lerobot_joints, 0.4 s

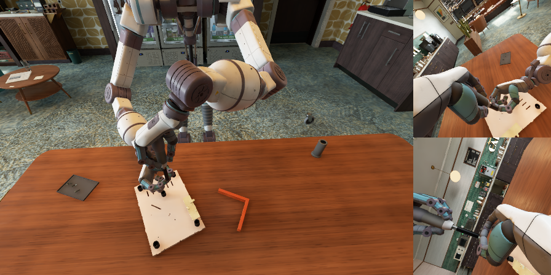R joints 24 29 -38 89 67 17 64, 737 -81 935, 50 84 21, 87 -49 -7, 0, tips 26 50 133, 29 66 135, 9 56 78. L joints 69 16 -50 84 64 -81 -25, 740 -83 1060, 4 8 -100, -26 96 6, 19, tips 21 -39 152, 33 -80 154, 8 -75 155. Torso joints 554. Base. Camera 1112 38 1487, -73 3 -68, 5 100 -2
{"right_j1.pos": 24.4, "right_j2.pos": 28.7, "right_j3.pos": -38.1, "right_j4.pos": 88.8, "right_j5.pos": 67.4, "right_j6.pos": 16.5, "right_j7.pos": 64.2, "right_grip.pos": 0, "right_thumb_x.pos": 25.6, "right_thumb_y.pos": 50.1, "right_thumb_z.pos": 133.4, "right_index_x.pos": 28.6, "right_index_y.pos": 65.9, "right_index_z.pos": 135.1, "right_middle_x.pos": 9.0, "right_middle_y.pos": 55.6, "right_middle_z.pos": 78.5, "left_j1.pos": 68.7, "left_j2.pos": 15.6, "left_j3.pos": -49.7, "left_j4.pos": 83.5, "left_j5.pos": 64.4, "left_j6.pos": -80.9, "left_j7.pos": -25.2, "left_grip.pos": 16, "left_thumb_x.pos": 20.8, "left_thumb_y.pos": -38.5, "left_thumb_z.pos": 152.3, "left_index_x.pos": 32.8, "left_index_y.pos": -80.3, "left_index_z.pos": 154.2, "left_middle_x.pos": 8.3, "left_middle_y.pos": -74.6, "left_middle_z.pos": 154.8, "t1.pos": 554.0, "forward.pos": 0.0, "left.pos": 0.0, "turn_left.pos": 0.0}

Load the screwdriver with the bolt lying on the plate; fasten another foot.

{"right_j1.pos": 24.3, "right_j2.pos": 28.6, "right_j3.pos": -38.0, "right_j4.pos": 88.9, "right_j5.pos": 67.5, "right_j6.pos": 16.4, "right_j7.pos": 64.1, "right_grip.pos": 0, "right_thumb_x.pos": 26.7, "right_thumb_y.pos": 59.0, "right_thumb_z.pos": 128.4, "right_index_x.pos": 29.7, "right_index_y.pos": 58.0, "right_index_z.pos": 130.3, "right_middle_x.pos": 9.0, "right_middle_y.pos": 55.6, "right_middle_z.pos": 79.1, "left_j1.pos": 68.5, "left_j2.pos": 15.8, "left_j3.pos": -49.7, "left_j4.pos": 83.9, "left_j5.pos": 64.4, "left_j6.pos": -80.9, "left_j7.pos": -25.1, "left_grip.pos": 3, "left_thumb_x.pos": 26.1, "left_thumb_y.pos": -69.5, "left_thumb_z.pos": 140.3, "left_index_x.pos": 30.3, "left_index_y.pos": -57.3, "left_index_z.pos": 146.0, "left_middle_x.pos": 8.3, "left_middle_y.pos": -66.3, "left_middle_z.pos": 151.2, "t1.pos": 554.0, "forward.pos": -0.1, "left.pos": 0.0, "turn_left.pos": 0.0}
